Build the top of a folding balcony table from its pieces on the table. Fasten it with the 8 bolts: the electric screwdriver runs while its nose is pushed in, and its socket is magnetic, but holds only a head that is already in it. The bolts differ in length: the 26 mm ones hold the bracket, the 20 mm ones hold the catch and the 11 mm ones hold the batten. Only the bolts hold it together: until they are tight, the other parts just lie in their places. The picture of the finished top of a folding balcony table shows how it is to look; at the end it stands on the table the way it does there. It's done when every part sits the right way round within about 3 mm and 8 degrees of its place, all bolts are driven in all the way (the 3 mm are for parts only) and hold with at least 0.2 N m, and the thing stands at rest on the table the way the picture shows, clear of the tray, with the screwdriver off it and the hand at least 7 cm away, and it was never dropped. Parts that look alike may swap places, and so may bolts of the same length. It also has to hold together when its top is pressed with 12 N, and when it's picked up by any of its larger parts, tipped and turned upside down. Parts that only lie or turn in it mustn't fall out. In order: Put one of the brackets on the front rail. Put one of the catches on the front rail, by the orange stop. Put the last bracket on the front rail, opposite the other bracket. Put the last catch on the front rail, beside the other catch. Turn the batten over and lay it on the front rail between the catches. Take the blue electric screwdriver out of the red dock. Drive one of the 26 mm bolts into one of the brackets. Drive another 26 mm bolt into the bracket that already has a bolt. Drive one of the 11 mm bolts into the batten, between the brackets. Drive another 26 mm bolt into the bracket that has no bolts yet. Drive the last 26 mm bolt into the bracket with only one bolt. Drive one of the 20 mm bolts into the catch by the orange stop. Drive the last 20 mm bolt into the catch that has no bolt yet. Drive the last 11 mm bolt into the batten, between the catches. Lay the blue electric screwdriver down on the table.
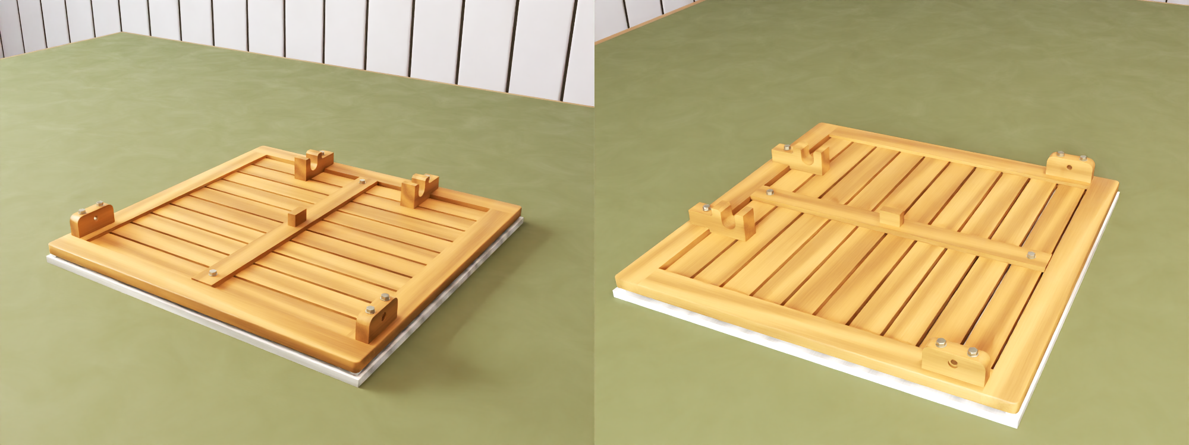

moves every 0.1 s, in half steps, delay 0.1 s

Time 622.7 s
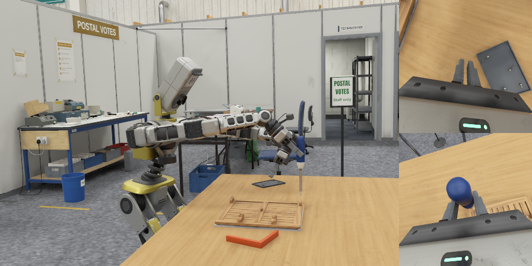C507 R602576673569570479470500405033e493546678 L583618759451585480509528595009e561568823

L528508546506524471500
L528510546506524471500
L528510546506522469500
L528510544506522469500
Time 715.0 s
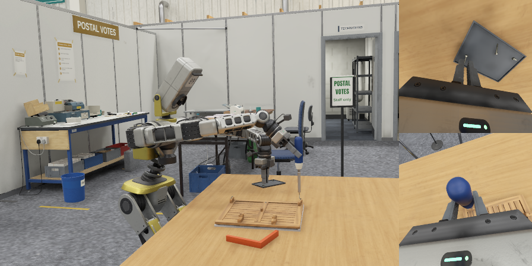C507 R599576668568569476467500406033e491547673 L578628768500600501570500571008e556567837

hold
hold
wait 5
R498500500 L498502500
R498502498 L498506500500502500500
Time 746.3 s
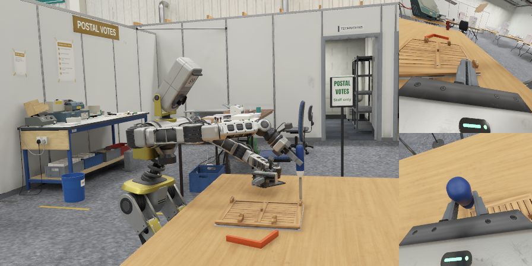C507 R602585672569568476468500405033e492551675 L556613705443504418418500557002e553595813

hold
hold
hold
R498512500
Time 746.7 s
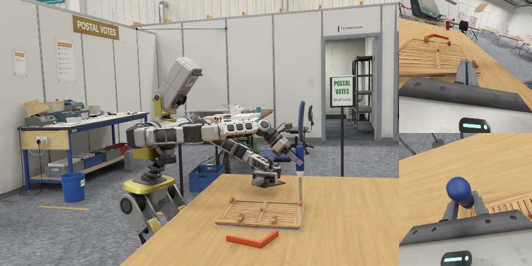C507 R602586672569568476468500405033e492551675 L556613705443504418418500557002e553595813

hold
R500512500
hold
R500512500
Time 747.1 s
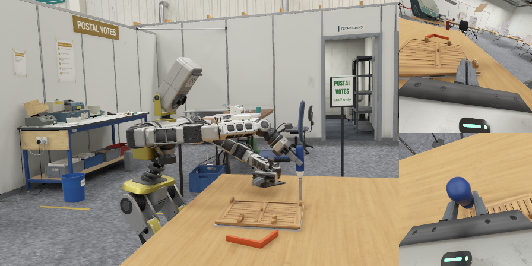C507 R602586672569568476468500405033e492551675 L556613705443504418418500557002e553595813

hold
R498512498
hold
hold
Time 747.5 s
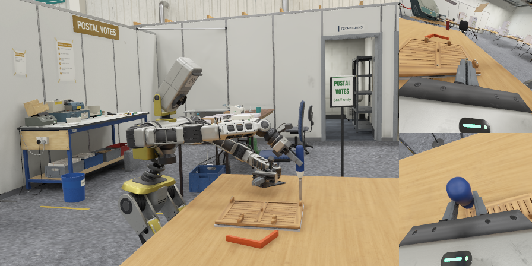C507 R601586672569568477468500405033e492551675 L556613705443504418418500557002e553595813

hold
hold
hold
hold
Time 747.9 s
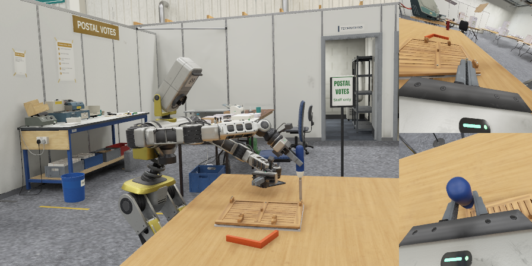C507 R601586672569568477468500405033e492551675 L556613705443504418418500557002e553595813

R500510500
hold
hold
hold
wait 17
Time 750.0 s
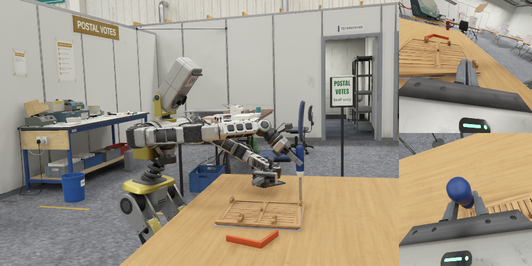C507 R602586672569568477468500405033e492551675 L556613705443504418418500557002e553595813

hold
hold
hold
hold
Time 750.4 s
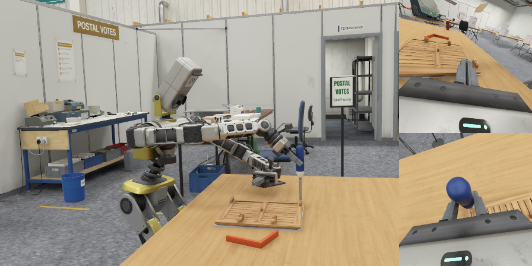C507 R602586672569568477468500405033e492551675 L556613705443504418418500557002e553595813

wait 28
R500508500
R502504500
R501502504498500502500
R498502510492500498500
R494502519487500495500
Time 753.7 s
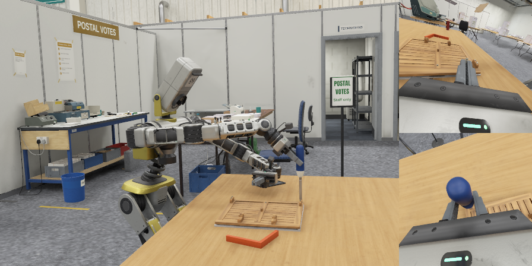C507 R602585673569569476468499405033e493551676 L556613705443504418418500557002e553595813

R489502526481500492500
R486506532476500489500
R485508534472500488500
R488508532474500489500
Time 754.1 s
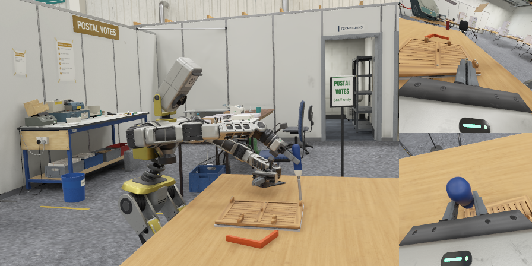C507 R599586679573558465467486407033e491549674 L556613705443504418418500557002e553595813

R488506528478500490500
R492504519485500493500
R496500511491500496500
R499494506
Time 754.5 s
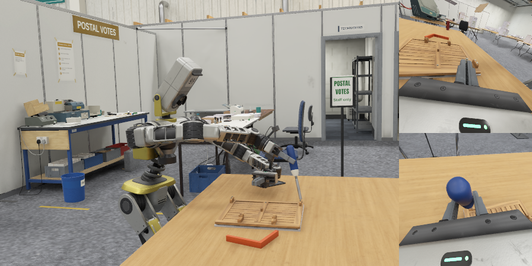C507 R597587684577548457466475410033e492549675 L556613705443504418418500557002e553595813

R497488504
R495478503
R493468505502500500500
R482458511506500501500
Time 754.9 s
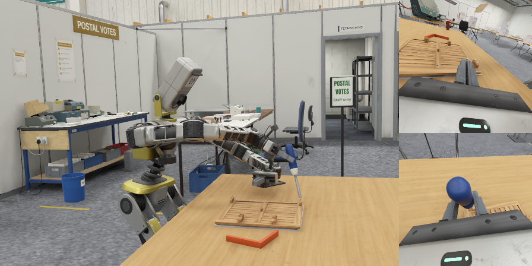C507 R596585685577547457465474410033e492548675 L556613705443504418418500557002e553595813

R466452518511502504500
R446452526519502506500e475472473
R430452537523502509500 Le506494501
R416454543525502509500
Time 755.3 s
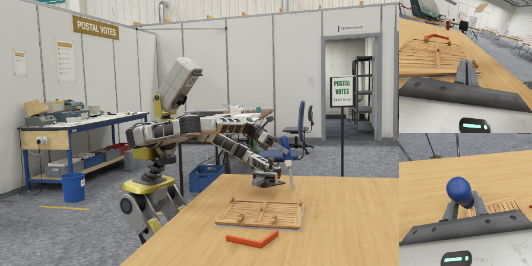C507 R589576689575553460465481408033e488542671 L556613705443504418418500557002e553596813

R414454546525500509500
R414464546520500510500
R416474547517498509500
R427488541513498507500
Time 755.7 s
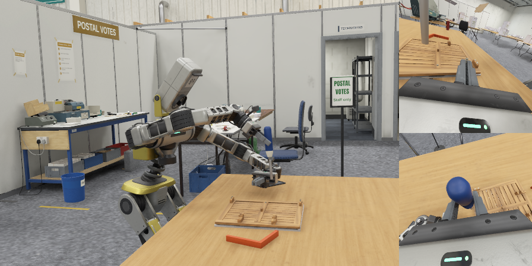C507 R572567698571564470466494406033e481535664 L556613705443504418418500557002e554595813

R443500530509498504500
R464508517506500503500
R484510509
R495506503
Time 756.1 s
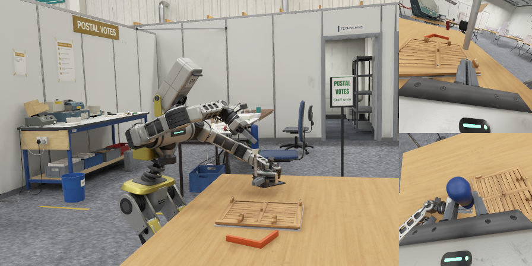C507 R559566705569569476467500406033e477534661 L556613705443504418418500557002e554595813

hold
hold
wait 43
R500502502
R500504502
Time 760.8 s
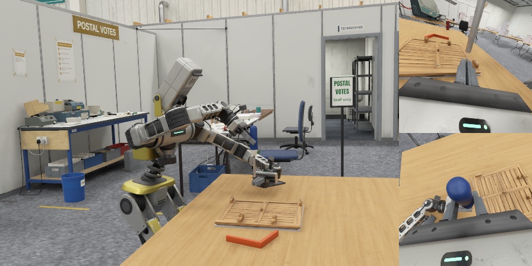C507 R559567705568569476467500406033e477534661 L556613705443504418418500557002e554595813

R497506504
R497508504
R498510502
R500508500 L500498500
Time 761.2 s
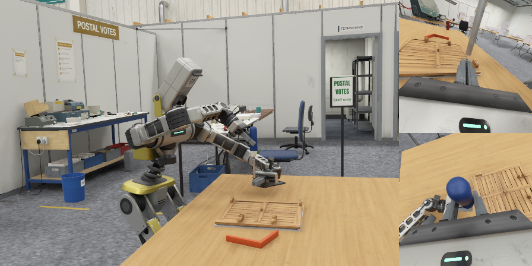C507 R558568705569569476467500406033e478534661 L556613705443504418418500557002e554595813

R500506500
R498506500
R498506500
R500506500
